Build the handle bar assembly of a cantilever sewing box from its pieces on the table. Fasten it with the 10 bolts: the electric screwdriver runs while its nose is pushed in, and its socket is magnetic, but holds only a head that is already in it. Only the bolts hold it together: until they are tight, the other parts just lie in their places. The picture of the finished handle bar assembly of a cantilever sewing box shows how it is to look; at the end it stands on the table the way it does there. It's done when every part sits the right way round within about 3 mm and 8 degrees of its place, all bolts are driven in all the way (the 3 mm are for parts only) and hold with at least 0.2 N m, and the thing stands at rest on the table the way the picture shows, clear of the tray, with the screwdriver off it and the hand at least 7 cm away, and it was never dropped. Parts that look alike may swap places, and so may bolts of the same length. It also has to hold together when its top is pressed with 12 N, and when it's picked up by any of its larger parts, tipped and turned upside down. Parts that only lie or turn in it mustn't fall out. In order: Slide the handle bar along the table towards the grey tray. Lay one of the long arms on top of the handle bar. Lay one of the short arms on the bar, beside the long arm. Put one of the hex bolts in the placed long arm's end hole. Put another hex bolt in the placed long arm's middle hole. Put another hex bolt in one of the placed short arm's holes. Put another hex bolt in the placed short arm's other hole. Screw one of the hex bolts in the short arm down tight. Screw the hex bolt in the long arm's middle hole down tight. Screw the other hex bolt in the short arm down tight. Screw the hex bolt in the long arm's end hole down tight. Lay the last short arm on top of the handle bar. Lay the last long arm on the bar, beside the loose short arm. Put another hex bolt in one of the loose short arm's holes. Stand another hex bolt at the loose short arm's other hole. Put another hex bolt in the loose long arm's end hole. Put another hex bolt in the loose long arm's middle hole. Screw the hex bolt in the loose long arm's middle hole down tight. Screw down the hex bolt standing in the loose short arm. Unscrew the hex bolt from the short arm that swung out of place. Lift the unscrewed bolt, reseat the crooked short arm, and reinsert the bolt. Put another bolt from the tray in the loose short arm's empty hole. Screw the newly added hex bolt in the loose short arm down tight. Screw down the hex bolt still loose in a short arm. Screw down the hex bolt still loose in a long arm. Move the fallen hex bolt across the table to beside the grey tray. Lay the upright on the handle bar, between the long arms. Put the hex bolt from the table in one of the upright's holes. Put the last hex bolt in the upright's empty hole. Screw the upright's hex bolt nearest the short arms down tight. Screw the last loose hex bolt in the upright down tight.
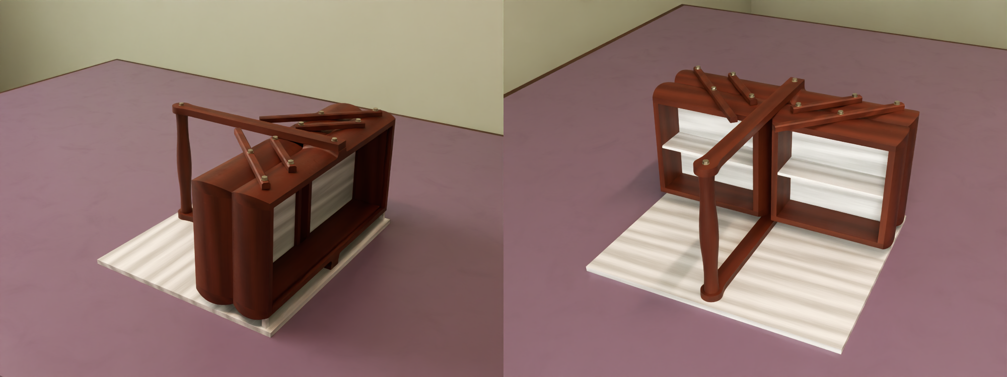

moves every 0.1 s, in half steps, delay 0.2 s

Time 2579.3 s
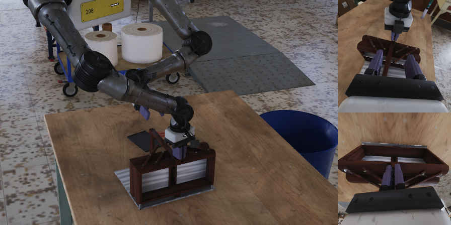C527 R516745643497600498424496435006e448658628 L495722678551537423417500444054e536684763

hold
hold
hold
hold
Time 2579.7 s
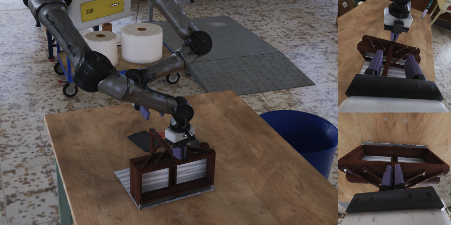C527 R516745643497600498424496435006e448658628 L495722678551537423417500444054e536684763

hold
hold
hold
hold
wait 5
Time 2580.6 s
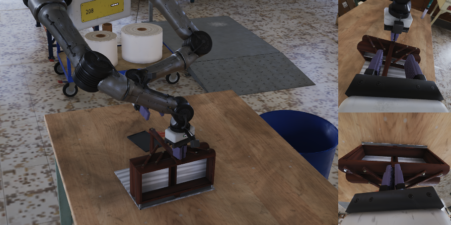C527 R516745643497600498424496435006e448658628 L495722678551537423417500444054e536684763

hold
hold
hold
hold
